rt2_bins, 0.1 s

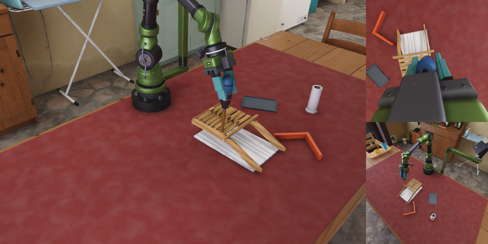R 427 -28 242, 43 0 -90, 4 -100 2, 40. Camera 985 -755 771, -59 56 -58, 69 73 1

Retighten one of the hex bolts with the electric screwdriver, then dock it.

0 128 129 129 128 128 128 254
